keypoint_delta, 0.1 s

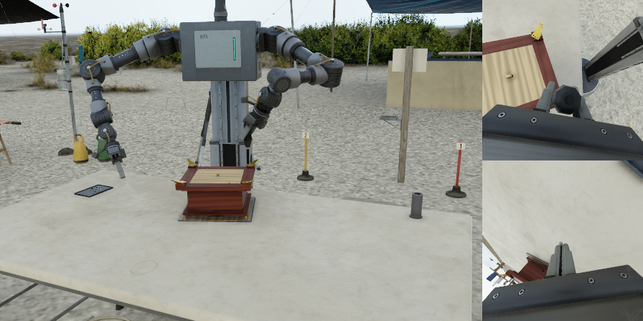R -537 604 2058, 35 83 -43, -16 51 85, 2. L 9 422 1987, -48 81 33, 57 0 82, 31. Base. Camera 698, -1 26 97, 100 2 0

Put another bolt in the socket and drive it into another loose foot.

R536486474513486491504486475 L501504501482500472518500523 B500500500
